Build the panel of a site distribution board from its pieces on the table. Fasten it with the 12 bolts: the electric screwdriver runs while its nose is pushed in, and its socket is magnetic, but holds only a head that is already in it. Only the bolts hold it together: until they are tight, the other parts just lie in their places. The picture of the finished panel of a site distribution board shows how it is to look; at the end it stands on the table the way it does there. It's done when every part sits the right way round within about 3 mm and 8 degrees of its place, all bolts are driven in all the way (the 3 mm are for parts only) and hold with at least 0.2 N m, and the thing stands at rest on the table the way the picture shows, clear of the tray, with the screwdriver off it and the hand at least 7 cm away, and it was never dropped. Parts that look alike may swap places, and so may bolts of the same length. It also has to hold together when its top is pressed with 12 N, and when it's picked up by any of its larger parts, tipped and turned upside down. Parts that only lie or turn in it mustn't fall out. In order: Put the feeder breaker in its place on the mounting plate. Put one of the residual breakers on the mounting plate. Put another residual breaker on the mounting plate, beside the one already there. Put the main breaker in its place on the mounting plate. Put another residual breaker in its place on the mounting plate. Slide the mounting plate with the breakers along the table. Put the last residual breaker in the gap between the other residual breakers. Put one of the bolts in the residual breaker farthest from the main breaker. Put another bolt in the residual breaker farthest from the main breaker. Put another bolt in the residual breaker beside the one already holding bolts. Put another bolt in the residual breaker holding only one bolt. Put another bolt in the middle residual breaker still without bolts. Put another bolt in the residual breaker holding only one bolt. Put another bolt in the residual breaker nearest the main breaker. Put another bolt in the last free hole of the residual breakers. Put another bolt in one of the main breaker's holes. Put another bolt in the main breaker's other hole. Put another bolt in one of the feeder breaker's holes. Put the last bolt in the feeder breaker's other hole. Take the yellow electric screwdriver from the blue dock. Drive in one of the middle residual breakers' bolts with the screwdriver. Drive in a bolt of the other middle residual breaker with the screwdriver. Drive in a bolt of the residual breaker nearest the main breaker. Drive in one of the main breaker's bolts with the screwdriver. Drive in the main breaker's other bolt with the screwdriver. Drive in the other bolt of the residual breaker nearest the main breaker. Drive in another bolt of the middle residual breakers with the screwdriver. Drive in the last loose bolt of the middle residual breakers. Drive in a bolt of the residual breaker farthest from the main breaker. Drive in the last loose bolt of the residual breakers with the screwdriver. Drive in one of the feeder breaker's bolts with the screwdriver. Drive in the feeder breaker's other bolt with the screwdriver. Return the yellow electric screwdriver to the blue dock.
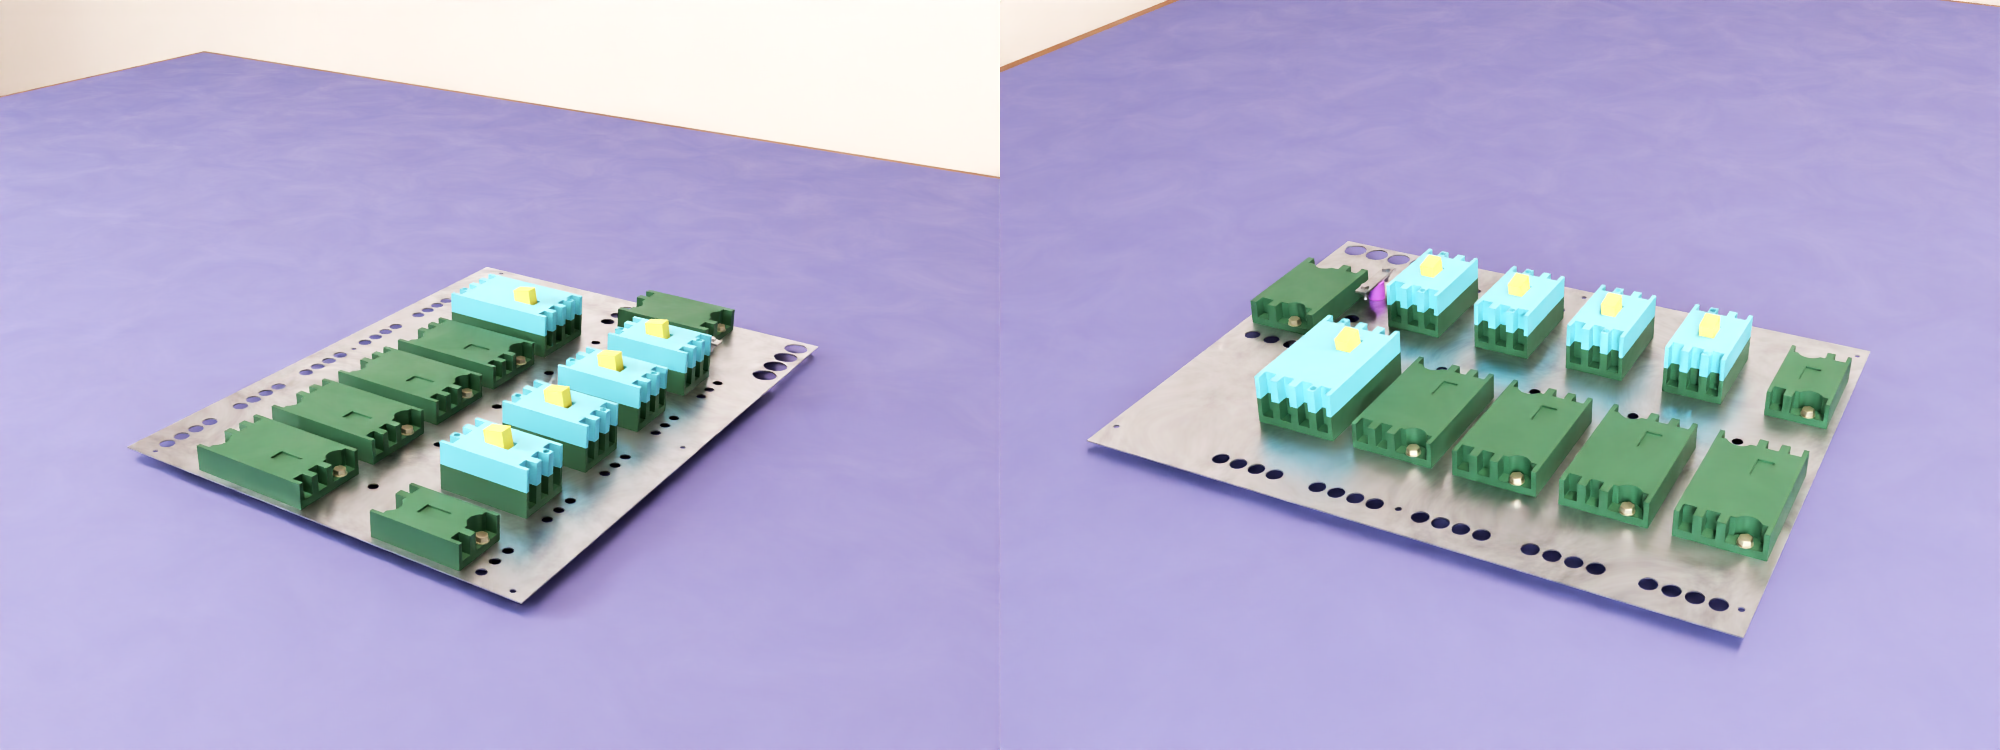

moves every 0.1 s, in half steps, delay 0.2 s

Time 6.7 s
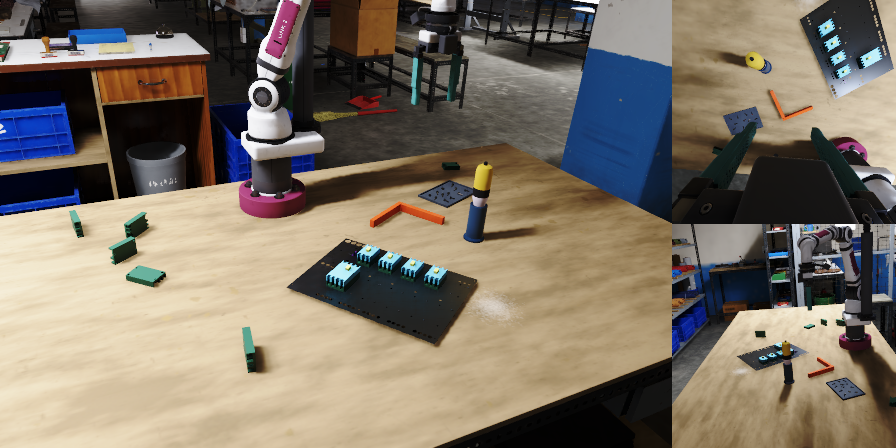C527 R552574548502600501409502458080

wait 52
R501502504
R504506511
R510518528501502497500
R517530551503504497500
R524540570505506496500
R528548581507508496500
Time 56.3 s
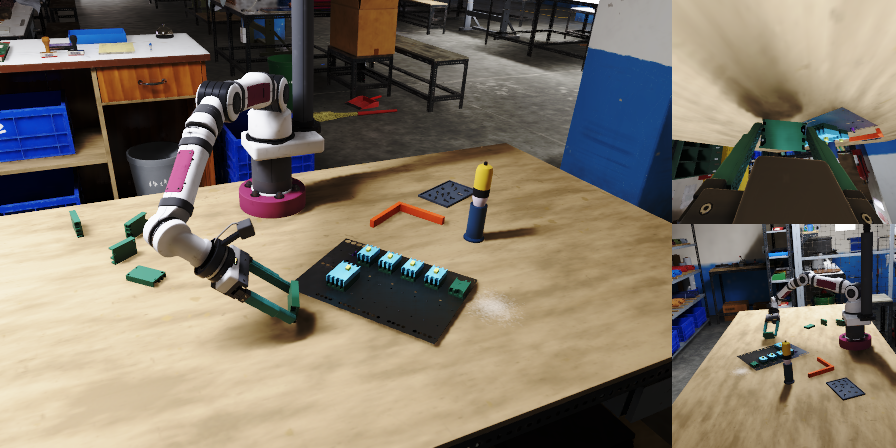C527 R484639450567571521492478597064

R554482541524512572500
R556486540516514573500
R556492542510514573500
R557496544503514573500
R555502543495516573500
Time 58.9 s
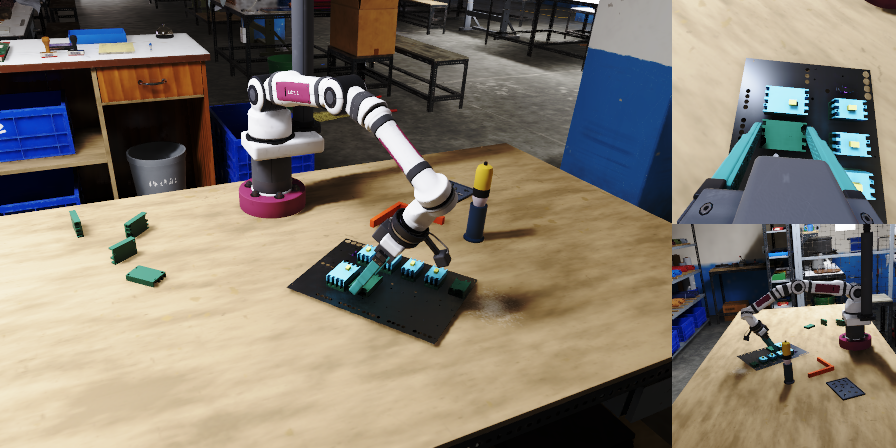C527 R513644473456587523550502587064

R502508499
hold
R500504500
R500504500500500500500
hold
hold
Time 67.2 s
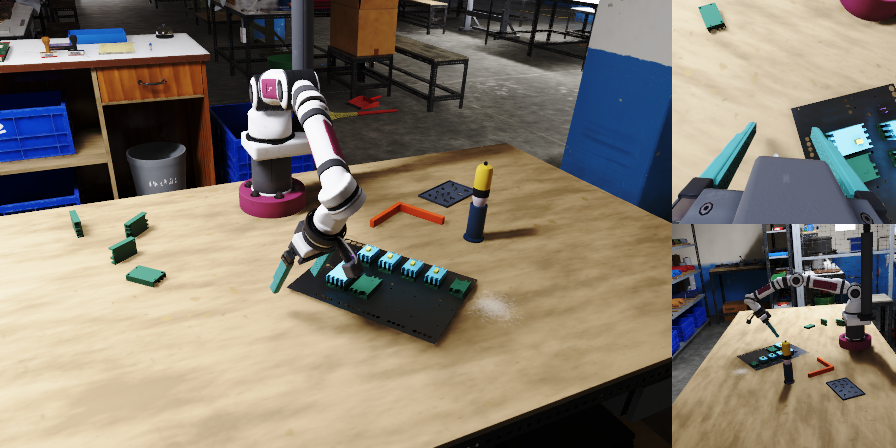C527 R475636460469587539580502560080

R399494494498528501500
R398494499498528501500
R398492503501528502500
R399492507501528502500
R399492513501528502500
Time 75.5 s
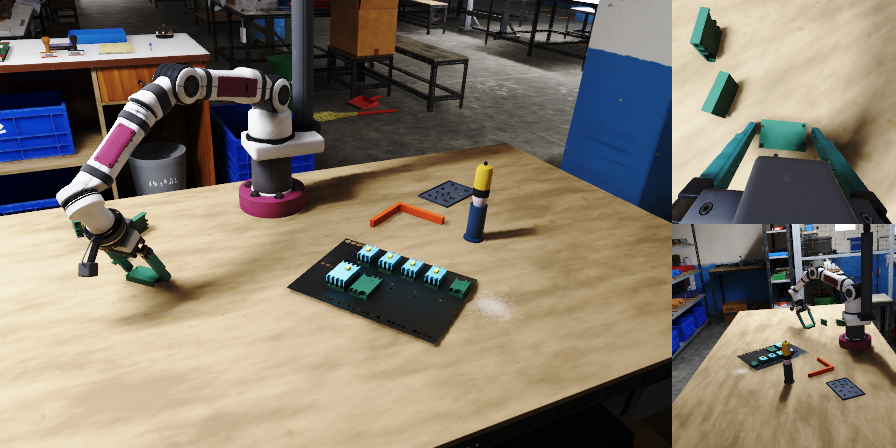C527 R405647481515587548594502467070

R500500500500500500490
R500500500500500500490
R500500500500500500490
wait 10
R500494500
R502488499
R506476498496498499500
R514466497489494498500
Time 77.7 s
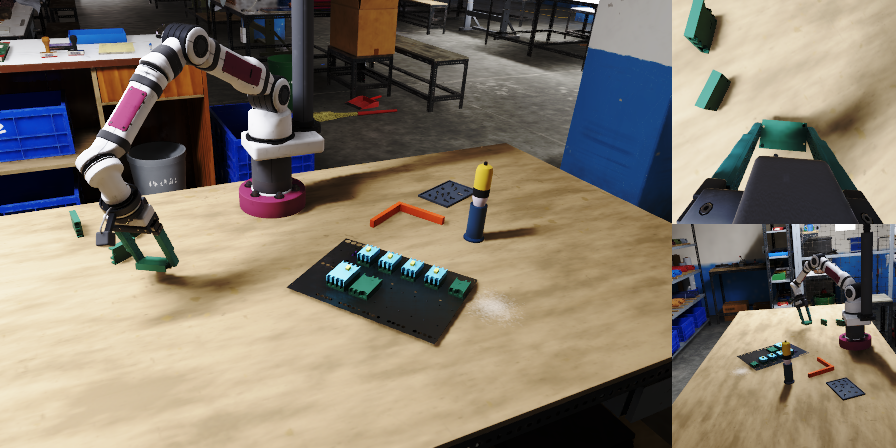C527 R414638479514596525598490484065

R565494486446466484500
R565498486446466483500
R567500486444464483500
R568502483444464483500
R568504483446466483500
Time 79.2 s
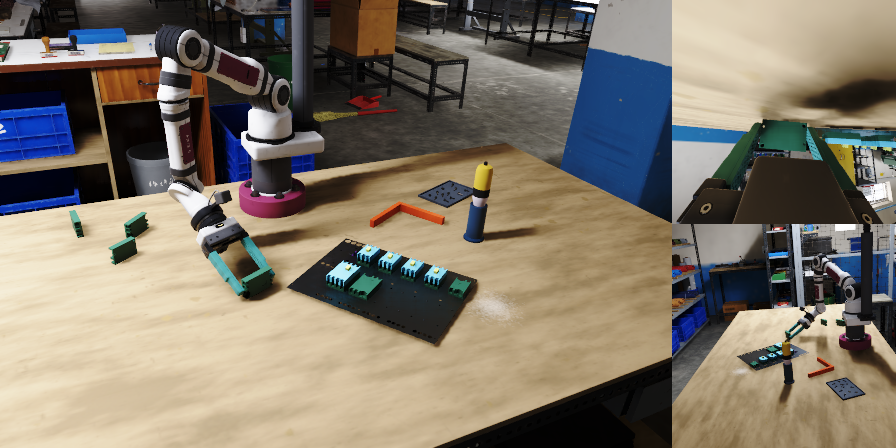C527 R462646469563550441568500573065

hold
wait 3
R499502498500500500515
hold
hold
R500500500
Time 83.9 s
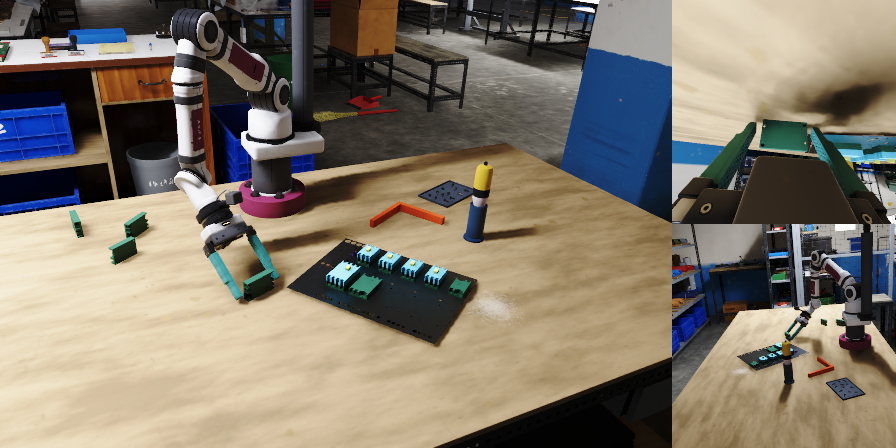C527 R462647469550573453568500573080

R500500500520500521500
R499498498520500523500
R497498499518500523500
R497500499518500521500
R500500500520500521500
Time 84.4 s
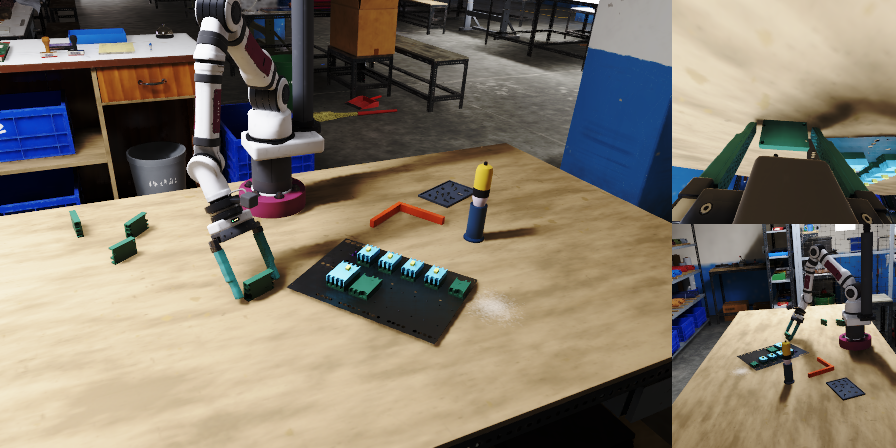C527 R462646468536587467568500573080

R500500500520500521500
R500500500520502521500
R498500501520502521500
R498500501520500521500
R498500501520500523500
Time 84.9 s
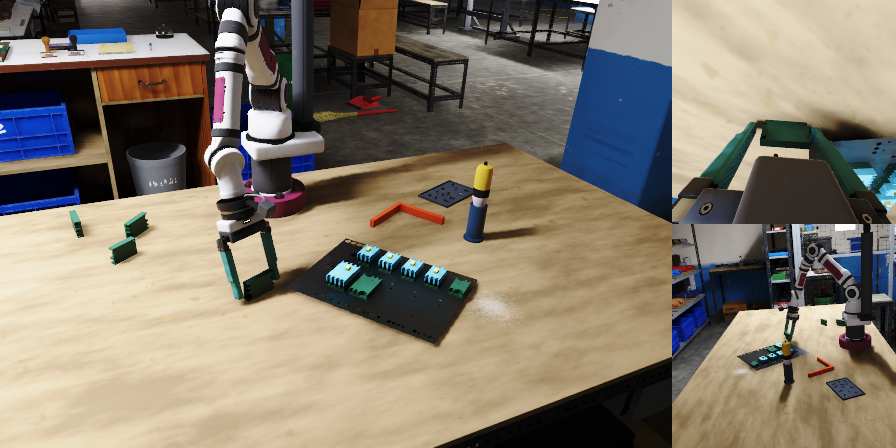C527 R462646468516598485568501574080

R501500502520500523500
R500500500518500523500
R500500500518500521500
R500500500518500521500
R500500500520500523500
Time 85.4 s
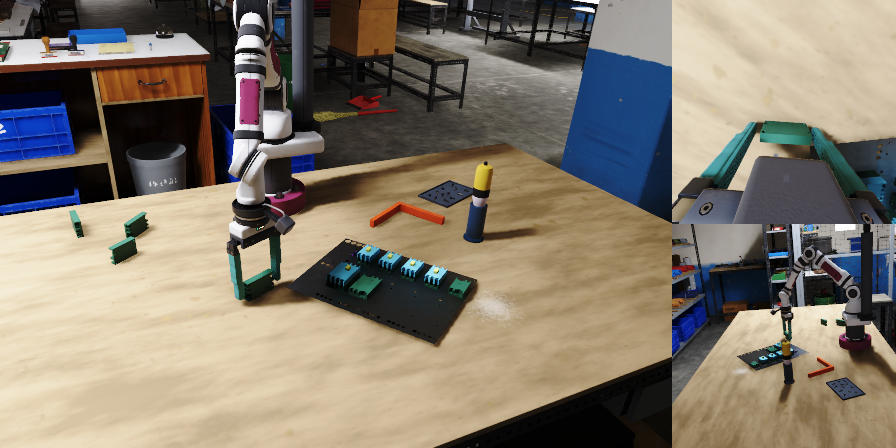C527 R462646468497600501567501574080

R500500500520500523500
R501500502518500521500
R500500500518500521500
R502500499518500521500
R502500499520500521500
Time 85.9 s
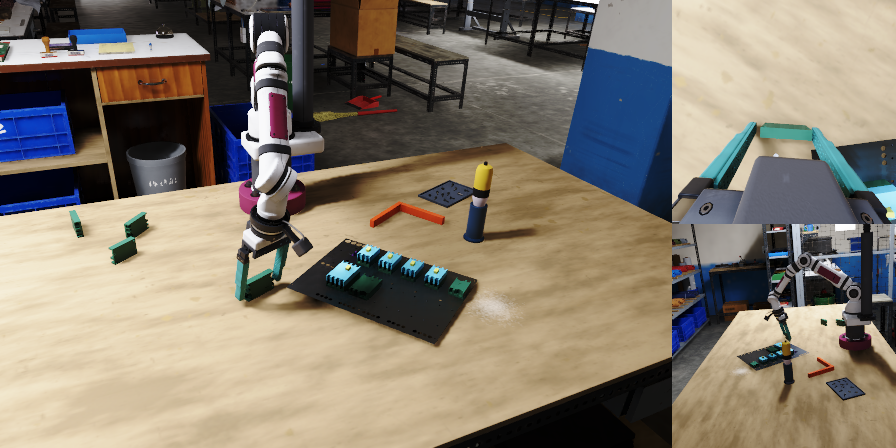C527 R462646468477596519567502574080

R500500500520500521500
R500502500518500521500
R500502500518500521500
R500500500520500521500
R501500502517500520500
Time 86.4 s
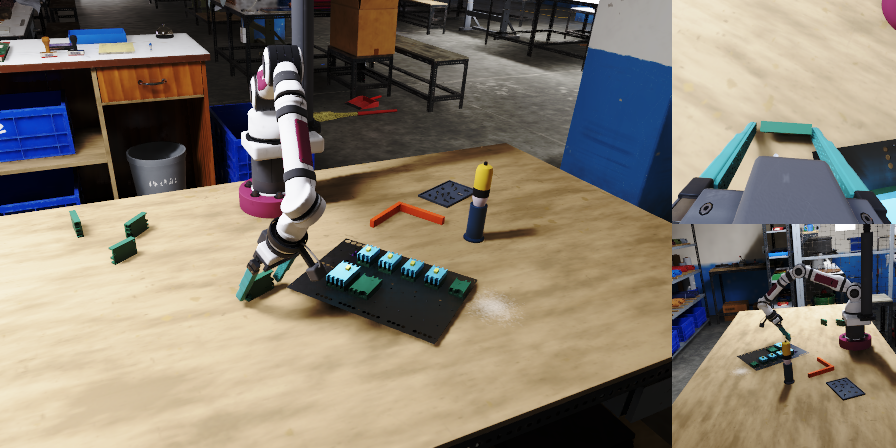C527 R463646468457583536567502574080

R501500502515500518500
R500500500511498513500
R500502500506500506500
R498502501503500503500
hold
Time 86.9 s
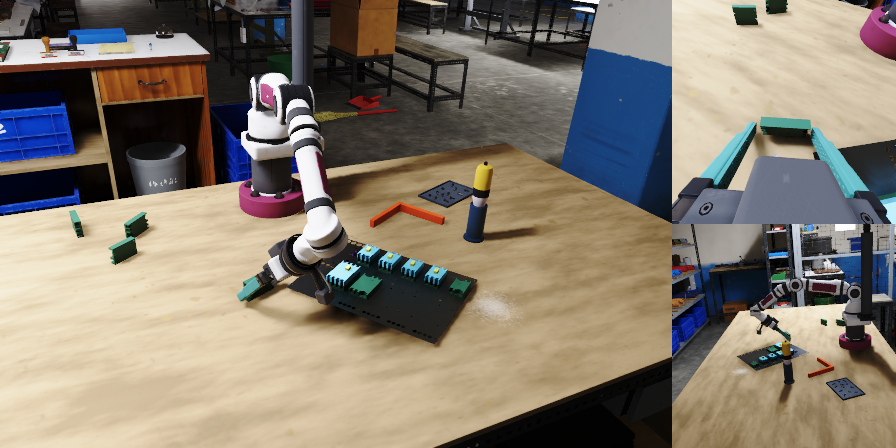C527 R463645468447572545567502574080

R500500500
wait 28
R502498499
R504498499500498500500
hold
hold
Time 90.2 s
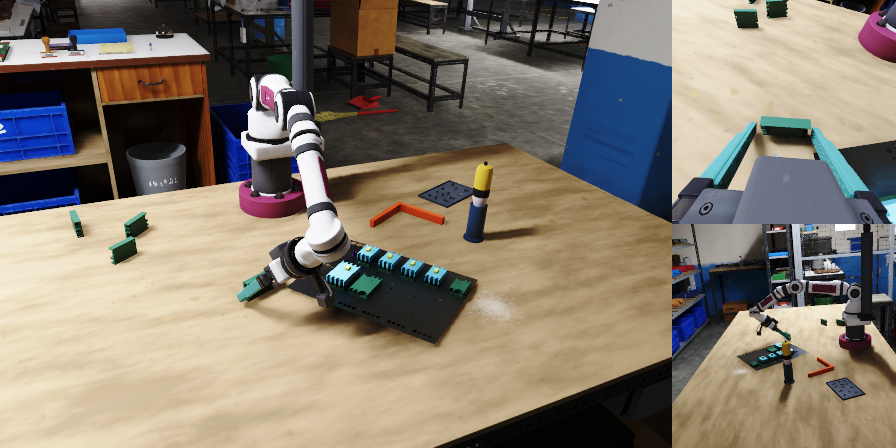C527 R463645468446571546567502575080

hold
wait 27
R502496499
R503490497
R508478493
R509466490
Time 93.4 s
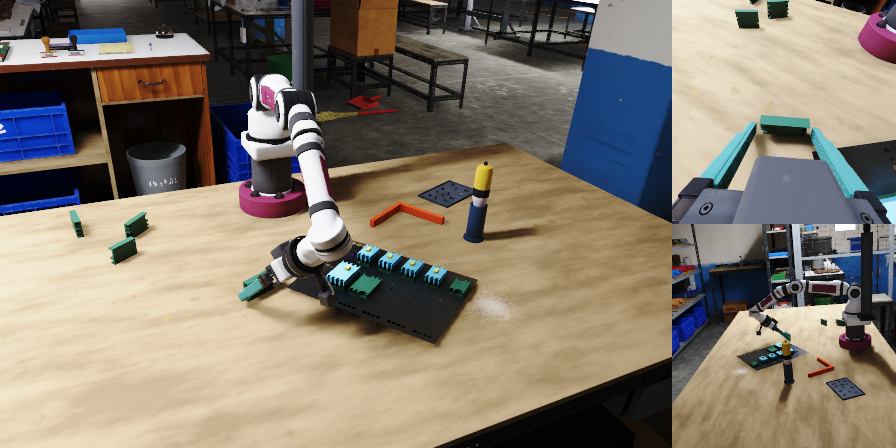C527 R464644468446571546566502575080

R509458490
R507454496499498496500
R492454507494494489500
R473458520488492483500
R460476532484488478500
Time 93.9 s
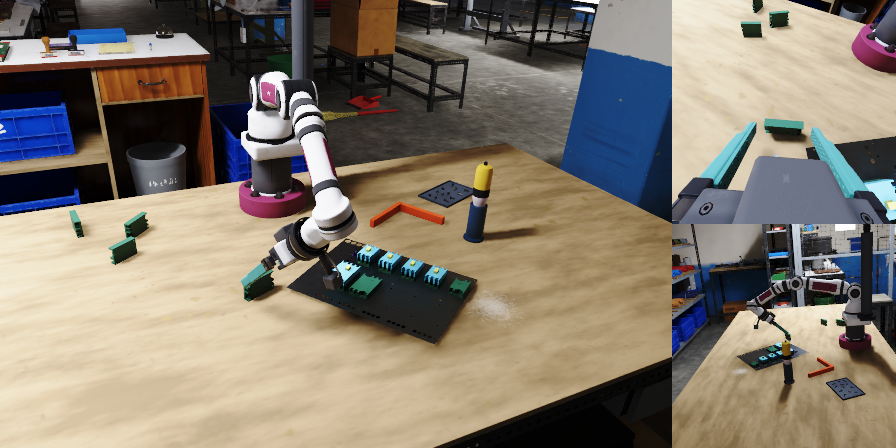C527 R465633467448574543564501577080

R453496537482488477500
R463508529486492484500
R479512518492494490500
R490508508
hold
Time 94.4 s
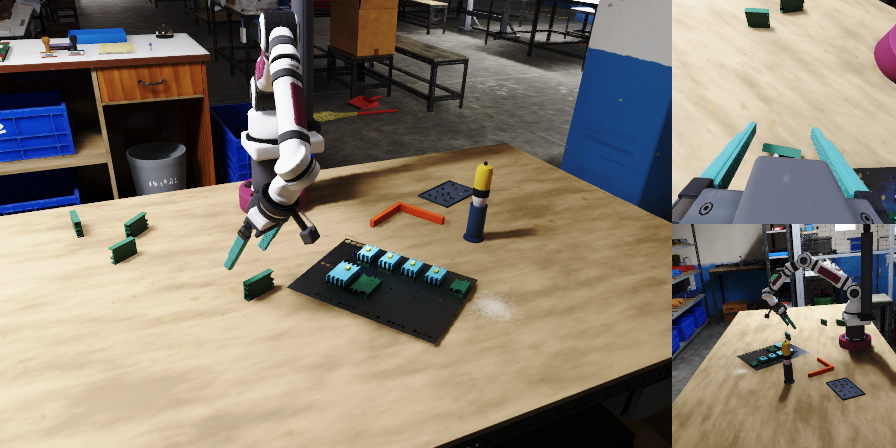C527 R455632474458586528557502582080

hold
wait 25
R505502496501502504500
R512506492504504507500
R527512480513508513500
R541518471518512521500
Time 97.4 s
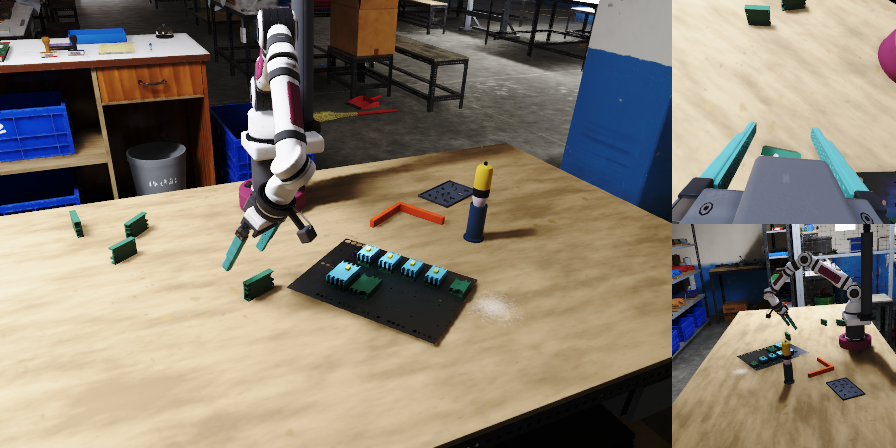C527 R456633473457585529558502582080

R541526471518512523500
R530530477513508521500
R515532489509506514500
R502534499
R495530504
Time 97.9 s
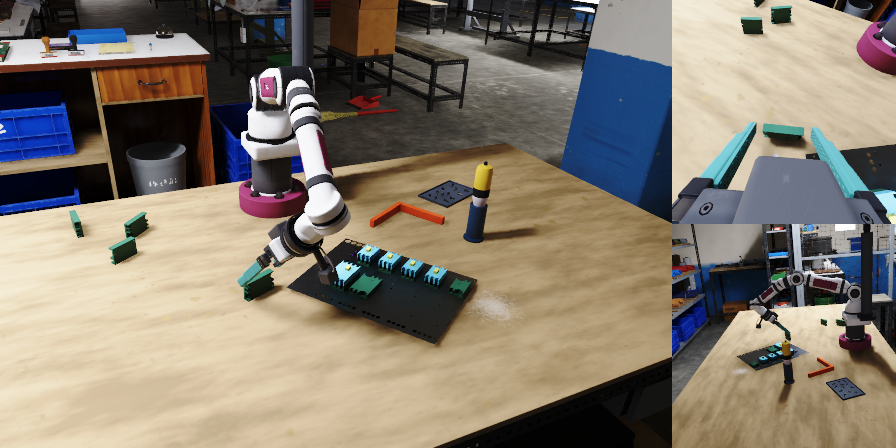C527 R464638467446572544565502576080

R493524504
R492518503
R496512501
hold
hold
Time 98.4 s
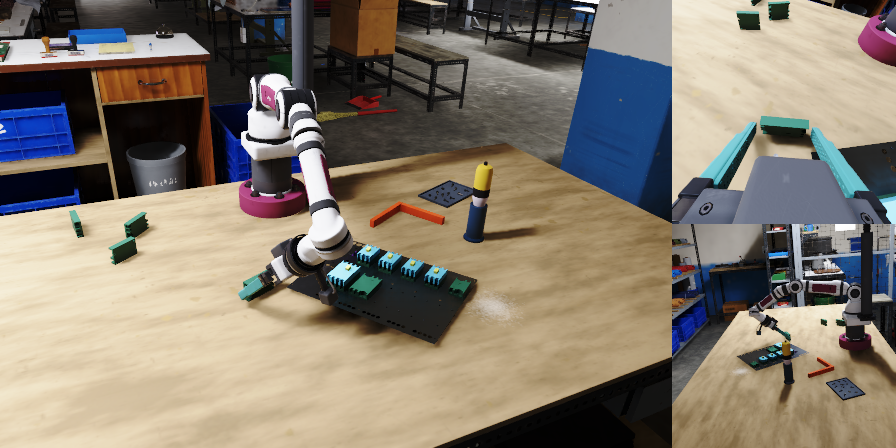C527 R463645468446571546565502576080

R500500500
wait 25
R500500500500500500460
R500500500500500500460
R500500500500500500460
R500500500500500500460
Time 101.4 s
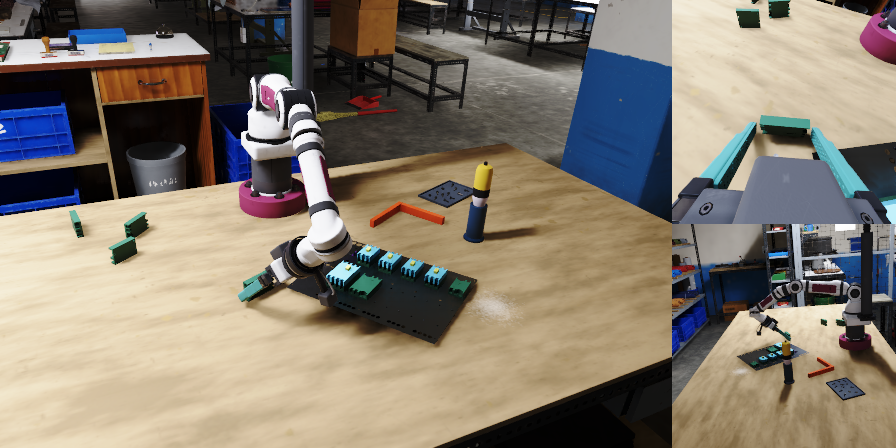C527 R463645468446571545565502576070

R500500500500500500490
R500500500500500500490
R500500500500500500490
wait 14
R500496500
R503492501
R511482507504498492500
R524468515509496482500
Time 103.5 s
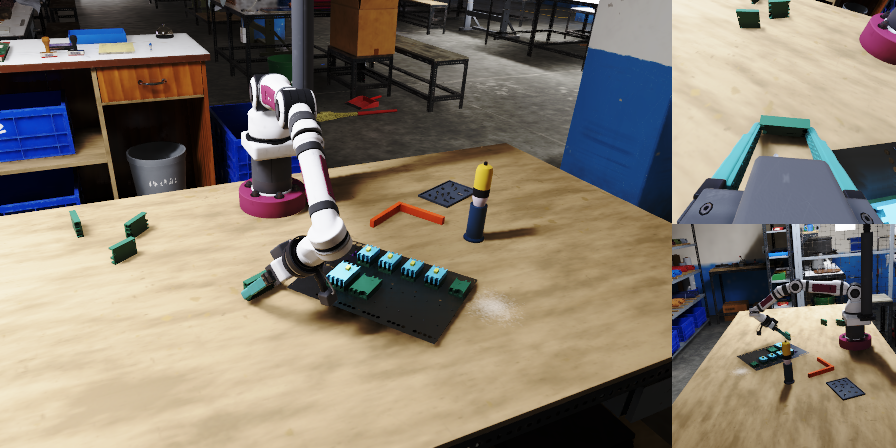C527 R463645468446571545565502576064

R542458526513494468500
R561452536517492456500
R574450543519490449500
R582452544519490443500
R588454542516490442500
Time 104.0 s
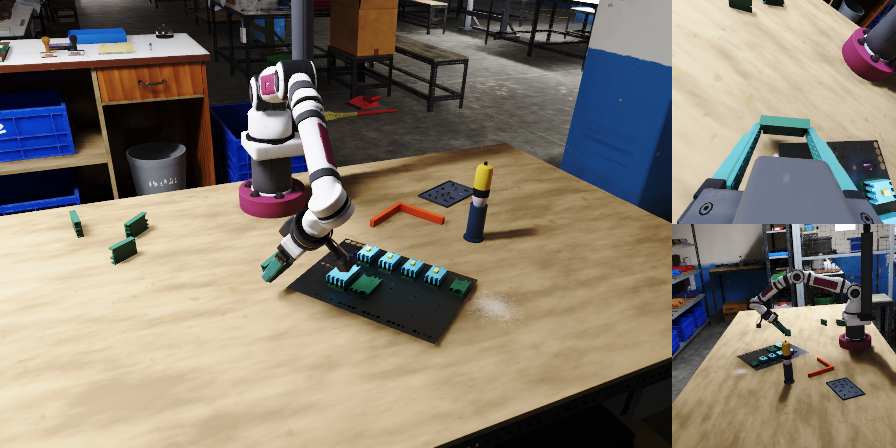C527 R478633477469580551553470579064

R591454539512492443500
R594458534508496442500
R594464529505498441500
R594472523501500441500
R595482519495502442500
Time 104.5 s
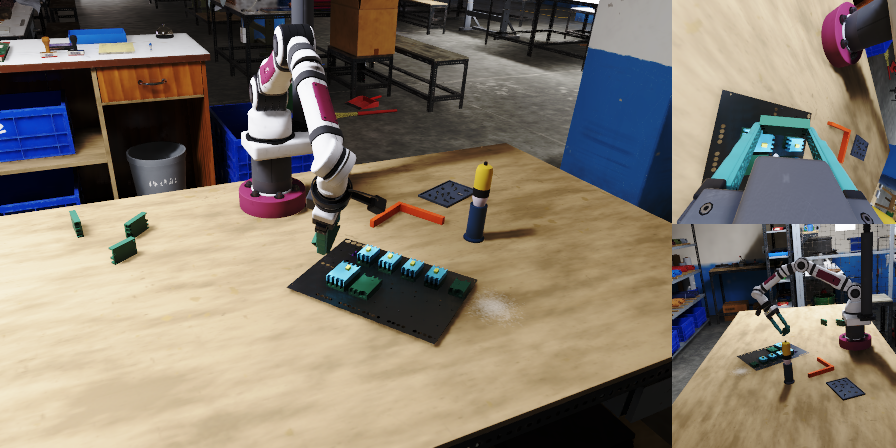C527 R501623485505583556527445579064

R596490510492506444500
R596492501487510443500
R589494489480516446500
R585494476474522450500
R574496464470526455500
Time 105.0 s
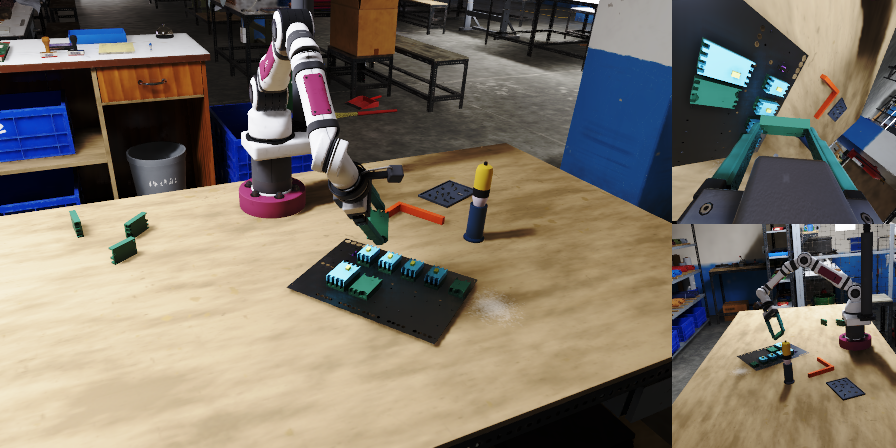C527 R528621487552573543502448585064

R562498454466530461500
R543508445463536470500
R517522439460544482500
R490540440461546496500
R463556447465546510500
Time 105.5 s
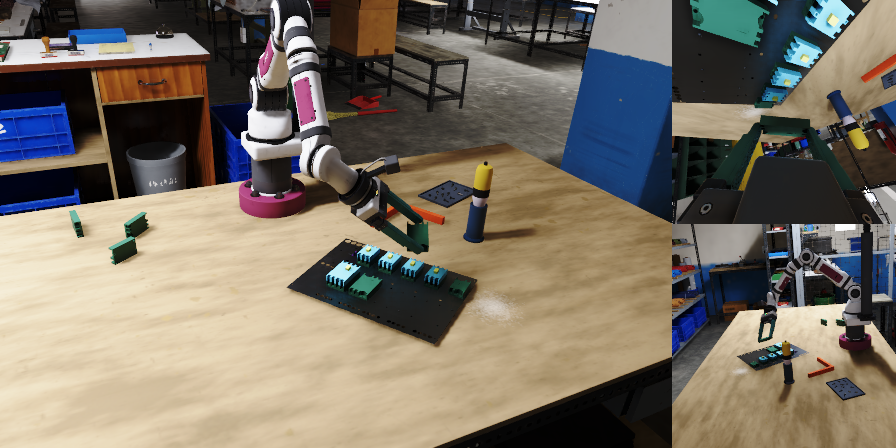C527 R540622475578563505515473595064

R449564460472542518500
R444564472482536523500
R452560484490526520500
R470552493494516513500
R484540497496508508500
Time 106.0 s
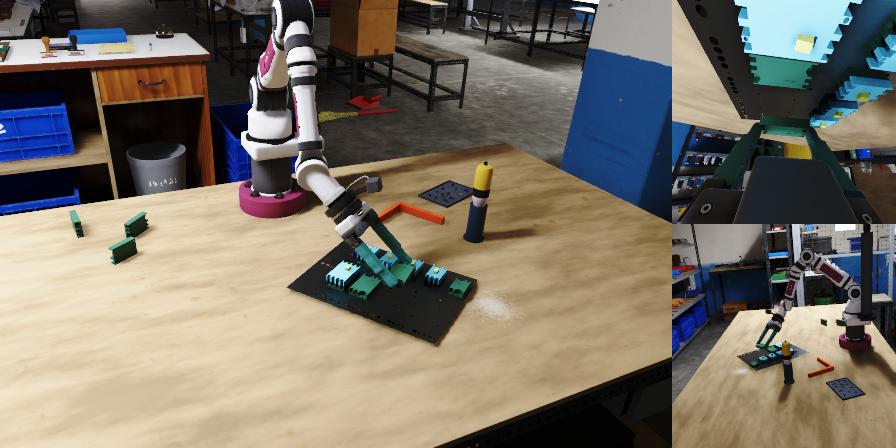C527 R528637465564569467548498588064

R494526500
R500512500
hold
hold
hold
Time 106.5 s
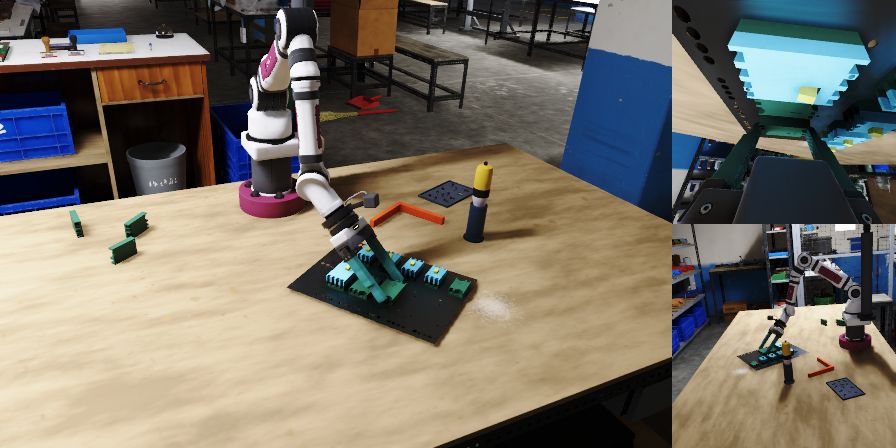C527 R527643465561570463551501586065

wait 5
R500502500
R498504501
R498506501
R499508498
R499508498
R498508501
R500506500
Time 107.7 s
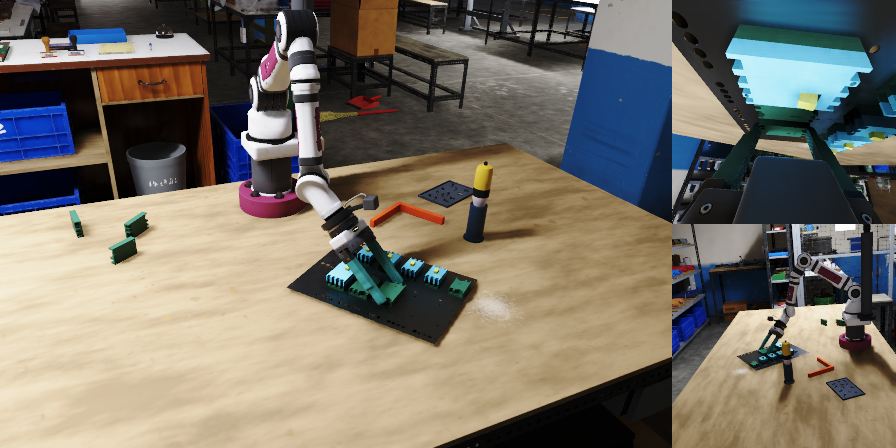C527 R526645465561570463551501586065

R500504500
R500504500500502500500
hold
R500506500500500500500
hold
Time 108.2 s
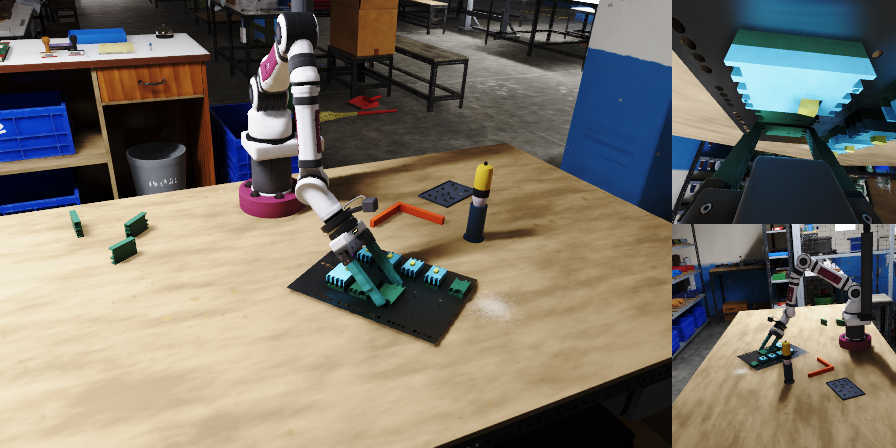C527 R526645465561570463552501586065

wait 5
R500506500500500500514
R500506500500500500507
hold
hold
hold
hold
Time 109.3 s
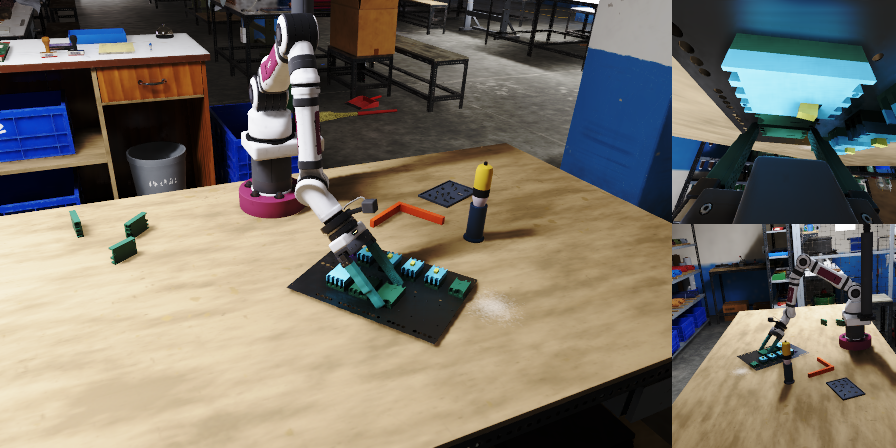C527 R526646465561570463552501586071

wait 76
R502498499
R500496500
R499488498
R495476497
R487468494501500502508
R466470488501502504500
R445476481501502504500
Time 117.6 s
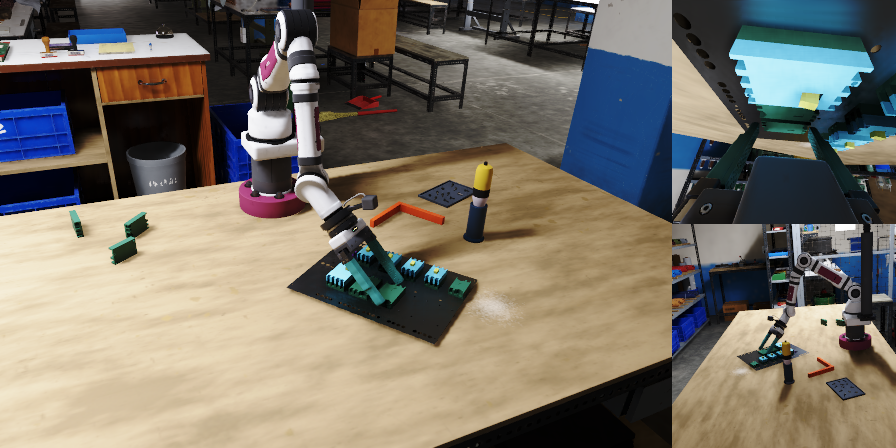C527 R525642465561570463552501586072

R423486471502504506500
R406492466503506508500
R397494471503504508500
R395492476503504508500
R394492479503506508500
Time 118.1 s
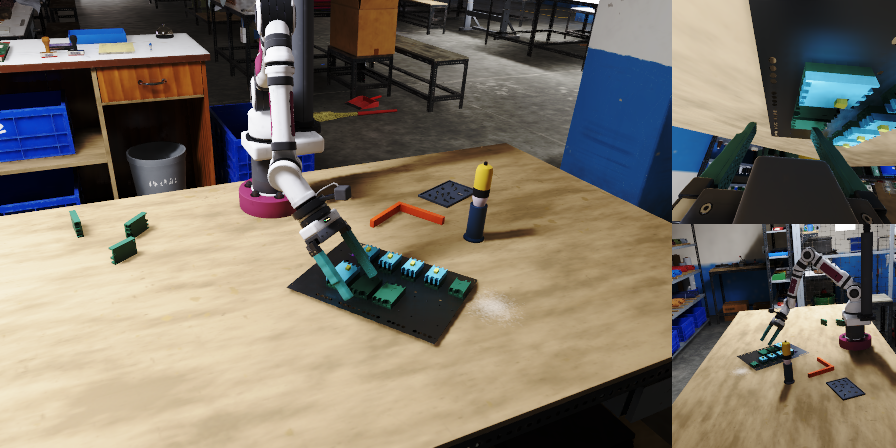C527 R506637458556574462554502584080

R395492483504506505500
R395492489504506505500
R392492494504504505500
R392492500504504505500
R393492507503504503500
